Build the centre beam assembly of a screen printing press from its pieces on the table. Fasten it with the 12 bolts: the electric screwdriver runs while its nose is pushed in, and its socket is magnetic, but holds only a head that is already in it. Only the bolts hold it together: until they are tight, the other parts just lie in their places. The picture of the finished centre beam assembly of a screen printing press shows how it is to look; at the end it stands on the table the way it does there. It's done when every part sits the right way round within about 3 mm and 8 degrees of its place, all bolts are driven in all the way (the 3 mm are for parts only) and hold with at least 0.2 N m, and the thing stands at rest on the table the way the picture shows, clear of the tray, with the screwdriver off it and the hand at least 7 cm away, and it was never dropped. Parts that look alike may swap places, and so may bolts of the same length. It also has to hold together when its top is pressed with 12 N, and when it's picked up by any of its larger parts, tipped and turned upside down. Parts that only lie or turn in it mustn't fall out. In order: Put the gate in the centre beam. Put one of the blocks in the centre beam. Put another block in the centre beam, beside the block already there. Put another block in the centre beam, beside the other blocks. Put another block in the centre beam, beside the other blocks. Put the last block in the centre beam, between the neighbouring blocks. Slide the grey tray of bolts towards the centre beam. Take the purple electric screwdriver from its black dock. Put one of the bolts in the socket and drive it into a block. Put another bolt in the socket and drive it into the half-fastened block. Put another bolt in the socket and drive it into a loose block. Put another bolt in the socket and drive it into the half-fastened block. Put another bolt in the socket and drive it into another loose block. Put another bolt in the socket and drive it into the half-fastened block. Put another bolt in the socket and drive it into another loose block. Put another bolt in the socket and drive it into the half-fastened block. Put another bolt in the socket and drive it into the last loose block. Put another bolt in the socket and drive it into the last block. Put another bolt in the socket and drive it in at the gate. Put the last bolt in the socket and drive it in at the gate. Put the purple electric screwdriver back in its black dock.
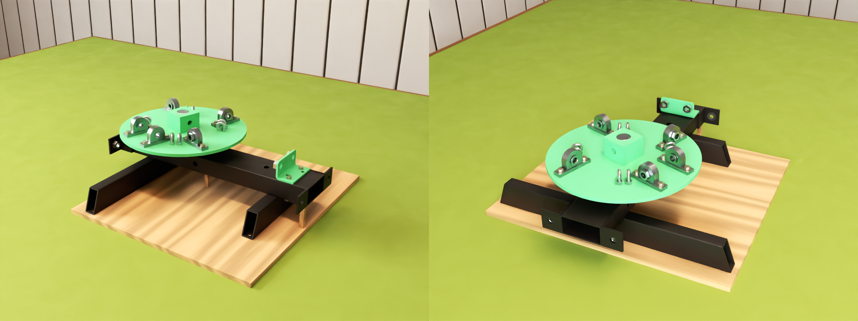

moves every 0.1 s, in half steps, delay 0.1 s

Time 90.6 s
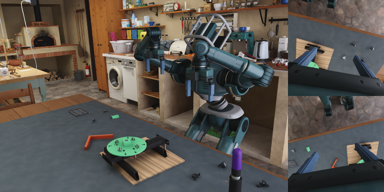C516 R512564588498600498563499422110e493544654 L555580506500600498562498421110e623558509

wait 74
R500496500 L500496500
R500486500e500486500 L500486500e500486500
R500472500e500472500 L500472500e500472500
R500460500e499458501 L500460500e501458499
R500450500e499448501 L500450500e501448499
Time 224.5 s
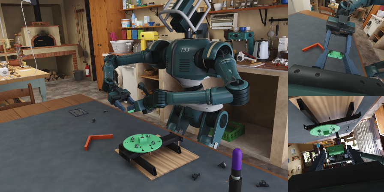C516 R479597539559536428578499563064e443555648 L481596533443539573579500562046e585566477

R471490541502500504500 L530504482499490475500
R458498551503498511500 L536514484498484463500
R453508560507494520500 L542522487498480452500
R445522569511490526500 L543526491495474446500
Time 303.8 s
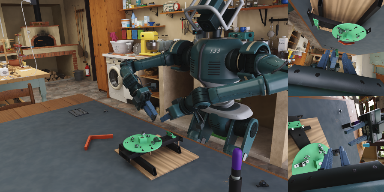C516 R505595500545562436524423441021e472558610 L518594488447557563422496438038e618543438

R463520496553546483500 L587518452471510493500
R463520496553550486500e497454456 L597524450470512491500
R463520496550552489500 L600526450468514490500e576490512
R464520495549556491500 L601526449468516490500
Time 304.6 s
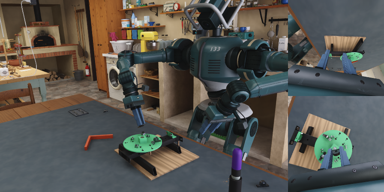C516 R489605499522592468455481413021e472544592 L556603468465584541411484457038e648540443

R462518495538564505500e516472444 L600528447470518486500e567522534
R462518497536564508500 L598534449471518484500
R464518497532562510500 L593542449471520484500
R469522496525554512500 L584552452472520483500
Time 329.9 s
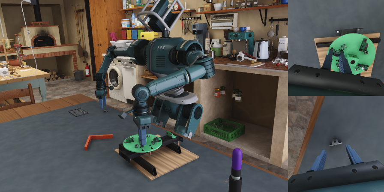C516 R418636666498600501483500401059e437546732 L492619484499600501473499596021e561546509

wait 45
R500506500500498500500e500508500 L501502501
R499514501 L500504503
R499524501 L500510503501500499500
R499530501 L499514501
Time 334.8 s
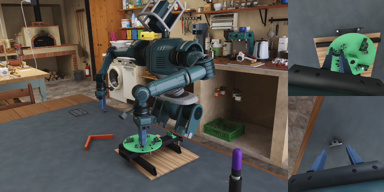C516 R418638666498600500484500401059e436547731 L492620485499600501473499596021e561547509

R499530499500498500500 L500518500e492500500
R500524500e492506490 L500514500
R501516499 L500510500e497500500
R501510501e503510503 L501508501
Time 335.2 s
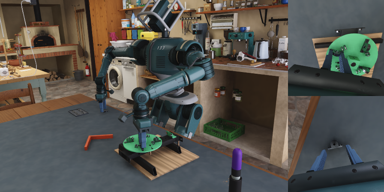C516 R418644667498600501485500401059e433547728 L492623485500600502473498596021e560548509

L500504500e497496500
Re504508504 L500506500
hold
R501502501
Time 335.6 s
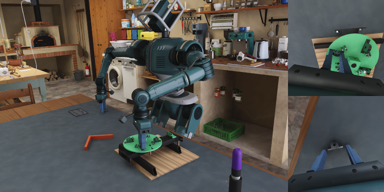C516 R418645666498600501485500401059e433548728 L492624485499600502473498596021e560548509

hold
R500500500500500500460
R500502500500500500460
R500500500500500500460
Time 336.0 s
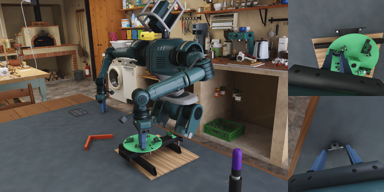C516 R418645667498600500485500401054e434548728 L492624485500600502473498596021e560548509

R500500500500500500460
R500500500500500500490
R499500499500500500490
R500500500500500500490
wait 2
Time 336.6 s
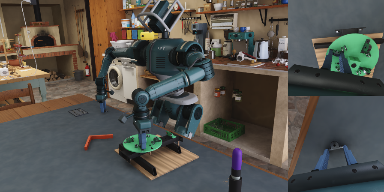C516 R418645666498600500485500401043e434548728 L492624485500600502473498596021e560548509

hold
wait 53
L500504500500500500515
L500504500500500500508
hold
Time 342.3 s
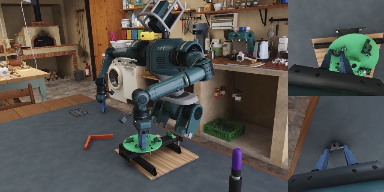C516 R418645667497600500485500401043e434548729 L492624485500600502473498596031e560548509

hold
R500498500 L500498500
R499492499 L500494500
R499484499 L500486500
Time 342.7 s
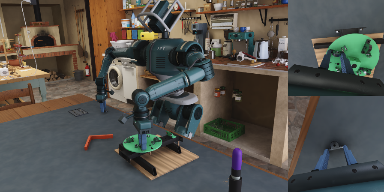C516 R418645667498600500485500401043e434548729 L492624485500600502473498596029e560549509

R500472497 L500474500
R504462490499502499500 L500464503500502500504
R507452474496506496500 L499454507501504501500
R515450457493510493500 L494448516504508504497e508476500
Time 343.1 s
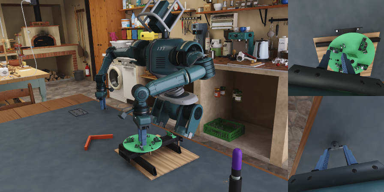C516 R419638665498600500484499401043e436548730 L492618485500600502474498596033e561547509

R523456434488514489500e481494480 L483450533507516507500
R527462414484518485500 L474458555513524512500e510486501
R532464402482522481500 L467464578516534518500
R535462397482524481500 L459464592518540522500
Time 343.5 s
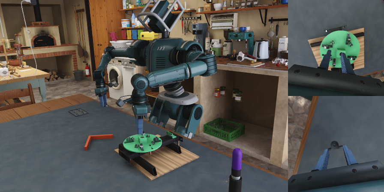C516 R423629650506599490473492404043e432547727 L488608494493599509487490599030e563543509

R538466394484524479500 L454468601520544526500
R538464391482522478500 L451468604518546530500
R535462391483522477500 L452464605517546532500
R532462397483522477500 L455462605516544533500
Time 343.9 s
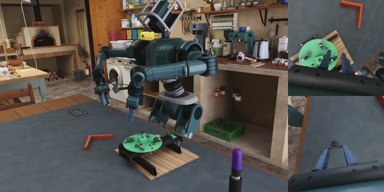C516 R430621628518596477456487411043e424546716 L479601515480595525522479595030e564544509

R531460395485522475500 L454462607514542535500e493504499
R531460398485522475500 L455464605513540536500
R534460395486520477500 L457464607512540541500
R535462394488520475500 L456466604509538541500
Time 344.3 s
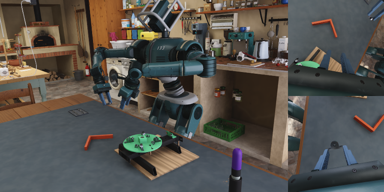C516 R437613607529588463440487421043e418545702 L469593537467585542555481582030e563545509

R535464391487520472500 L456470601507536539500
R531466392487520472500 L459478595507530536500
R527466400488518475500 L464492581506522529500
R524466414491516478500 L469506561504514520500e470514503
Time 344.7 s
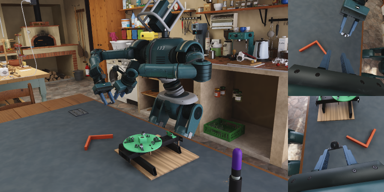C516 R444606585540578452427494431043e414548687 L460588557457572555576495565030e558549509

R520474434492512482500e497504456 L474516544502508510500
R515482454494508486500 L479518529500504506500
R509488476 L487516515
R505496491 L493512507
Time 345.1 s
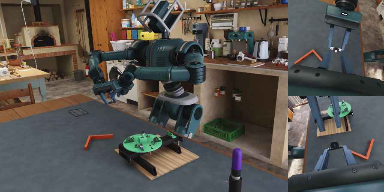C516 R447601572545571445422500437043e413549677 L455591566456568558580500560030e552552510

R500500497499500499500
R500500500
hold
hold
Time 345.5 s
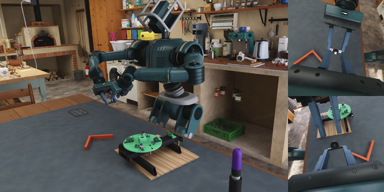C516 R448601572545570444422501437043e413550676 L455592566455568558579501561030e551553510

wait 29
L499504501
L496506504501500499500
L492510509500500497500
L491514513500500497500
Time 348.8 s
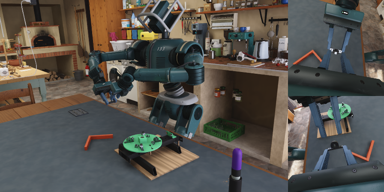C516 R448601572545570445422501437043e413550676 L454593567456568558579500561030e550553511

L489514515
L489516515
L489514512
L492514509
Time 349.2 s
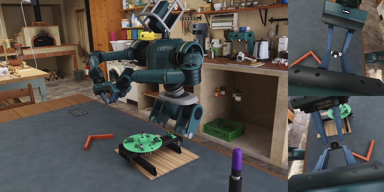C516 R448601572545570445422501437043e413550676 L452596570457569558580499561030e547554511

L495510506
L496506504
hold
hold
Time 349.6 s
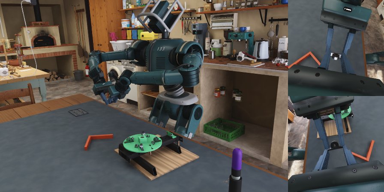C516 R448601572545570444422501437043e413550676 L451598571456569558579499561030e545555512

L500500500499500499470
hold
hold
hold
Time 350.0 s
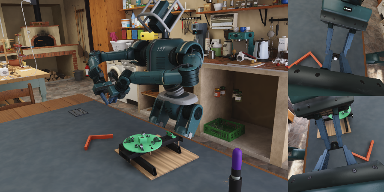C516 R448601572545570444422500437043e413550676 L451598571457569558579499561022e544555512

hold
L500500500
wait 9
R500500500500500500517
hold
hold
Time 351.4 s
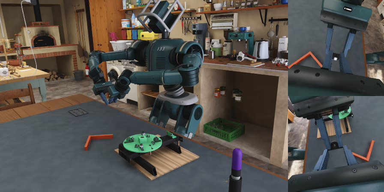C516 R448601572545570444422501437049e413550676 L451598571457569558579499561021e545555512

hold
hold
R497498503 L501498499
R495492506 L505494494
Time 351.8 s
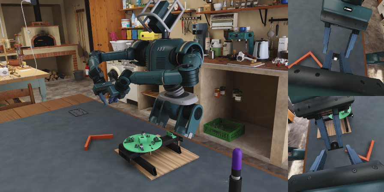C516 R448601572545570444422501437060e413550676 L451598571457569558579499561021e545555512

R491486513 L511490488501498499500
R484478521501500501500 L517490475500496494500
R477474528503500503500 L524492459499492489500
R472474537506500505500 L534496442498486482500
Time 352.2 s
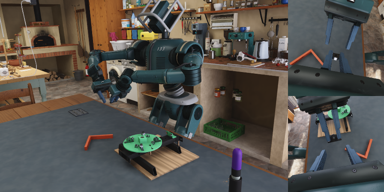C516 R445598575545571445422500437060e413549679 L454596567458571557578497562021e547554511

R467482545513500512500 L543506426496478475500
R463492553522500517500 L550516416494474468500
R459504563529500521500 L551522406494470465500e537474496
R456512568535500527500 L551524406493468464500
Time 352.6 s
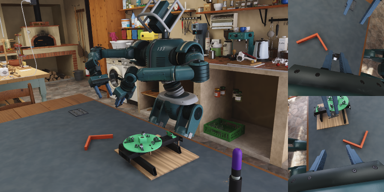C516 R438594585537580453422500438060e413544686 L463598552464580548565485574021e555550510

R455518573538500532500 L552522401491466465500
R455520573538500532500 L555524404490466466500
R451518572540500531500 L554524403487464469500
R452514570538500529500e504470496 L555526404486464471500
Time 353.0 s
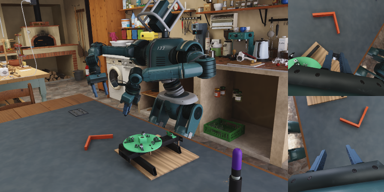C516 R429597600518595477422500438060e414536689 L474603531474590535540477589021e562546509

R459510563534500528500 L555524404487462472500e521486500
R468506550528500523500 L557522403486462474500
R476504535519500515500 L557518403483462474500
R485506522512500508500 L557520405483462477500
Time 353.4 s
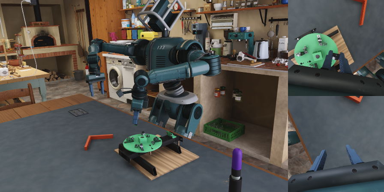C516 R421599612501600499422500438060e415530688 L486607511485597520510481598021e567543509

R493502510 L555520407482462478500
L552524417482464481500
L539528433487472485500
L528530452491480489500
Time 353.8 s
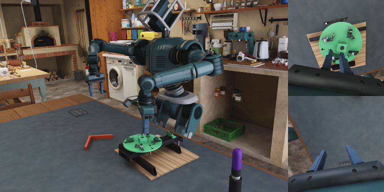C516 R420599614498600502422500438060e415530688 L497612493496600506481493598021e570543509

L516530471493488493500
L508526485494494497500
L503520494
L500514497500498500500
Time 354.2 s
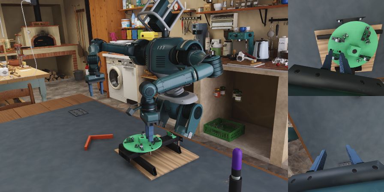C516 R420599614498600502422500438060e415530688 L500618487500600502473498596021e569545509

hold
L499502501500500500500
hold
R500500500501500501500
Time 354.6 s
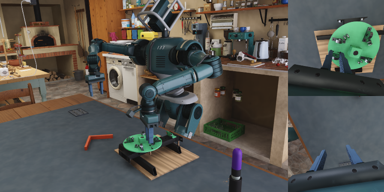C516 R420599614498600502422500438060e415530688 L499619487500600502473498596021e569546509

hold
hold
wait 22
L500502500
L500506500
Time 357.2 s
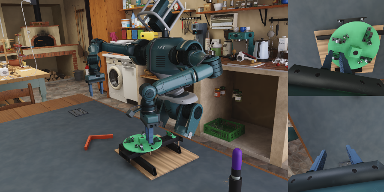C516 R420599614498600503422500438060e415530688 L499619487500600502473498596021e569546509

L501510499501500499500
L501514499
L500516500
L499514499e493498499
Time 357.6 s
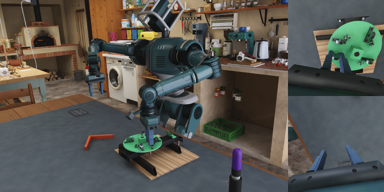C516 R420599614498600503422500438060e415530688 L500622487501600502473498596021e568546509

L499512499
L499508501
L500508503
hold
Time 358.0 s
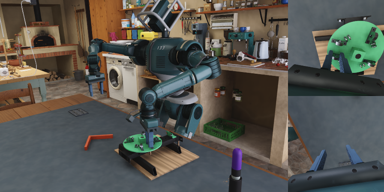C516 R420599614498600503422500438060e415530688 L499624487500600502473498596021e567546509

hold
hold
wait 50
R500500500500500500540 L501504499499500499515
R500500500500500500540 L501504499499500499508
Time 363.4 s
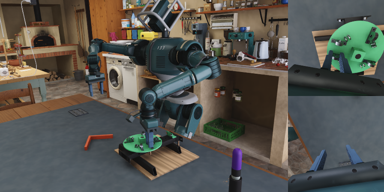C516 R420599614498600503422500438060e415530688 L499624487500600502473498596021e567547509

R500500500500500500540 L500502500500500500500
R500500500500500500537
hold
hold
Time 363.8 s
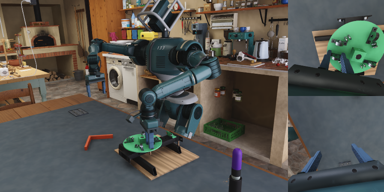C516 R420599614498600503422500438096e415530688 L499624487501600502473498596029e567547509

hold
hold
R499502501
R492504509 L500496500
R482508519 L500490500
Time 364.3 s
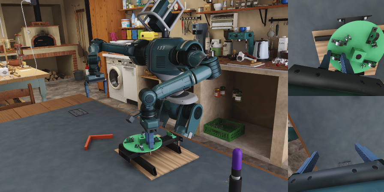C516 R419600614498600503422500438110e415530688 L500624487501600502473498596029e567547509

R469516534 L499476501
R455526549 L499464501
R444532568 L497454506
R434536581 L495448514
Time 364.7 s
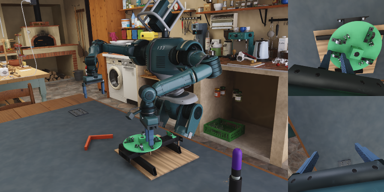C516 R413603620498600502422500438110e416533694 L499620487501600502473498596029e568545509

R430540585500502500500 L493450531
R430544582 L490458553
R431544581 L484466577
R431540578 L479472594
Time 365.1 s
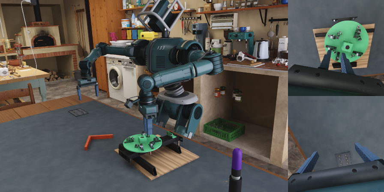C516 R399611637498600502421500438110e420539708 L498610493501600502473499596029e570542510

R433542577 L476476603e487484499
R433544574500502500500 L476480603
R434542572 L479482597501500501500
R434540569 L480482587
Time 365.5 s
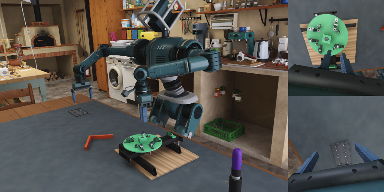C516 R385620654499600502421500439110e423542715 L493604514500600501473499596029e567539509

R443542559 L483484572
R457548547 L487488553500500500500
R473548532 L493494529
R484542518 L496496513
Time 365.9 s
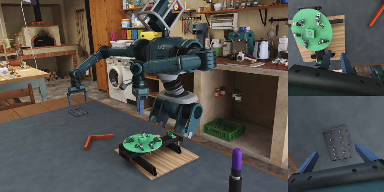C516 R373629666499600502421500439110e424545715 L490601529500600501473499596029e562538509

R493532507
R497522500
hold
hold
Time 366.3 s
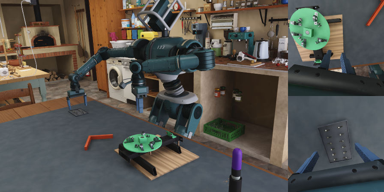C516 R371637669499600502421500439110e423547713 L489601531500600501473499596029e561538509

R500500500
R500500500500502500500
hold
hold
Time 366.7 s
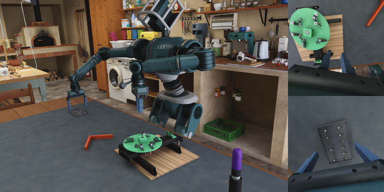C516 R371637669498600502420500440110e422547713 L489601531500600501473499596029e561538509

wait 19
R500502500
R500506500
R500514500
R500520500
R499524499
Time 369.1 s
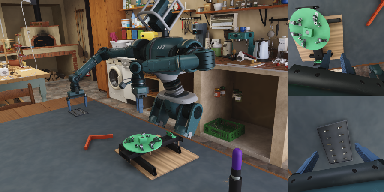C516 R371638669498600502420500440110e422547712 L490601531500600501473499596029e561538509

R498526496
R500524497
R500520500
R500514500
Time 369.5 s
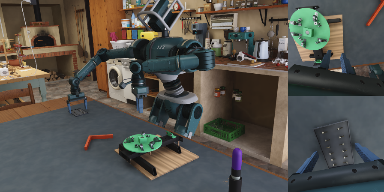C516 R371643668498600502420500440110e421549710 L489601531500600501473499596029e561538509

R500510500
hold
hold
R499500499500500500460
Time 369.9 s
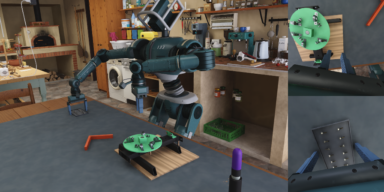C516 R371646668498600502420500440110e421550709 L490601531500600501473499596029e561538509

R500500500500500500460
R500500500500500500460
R500500500500500500460
R500500500500500500490
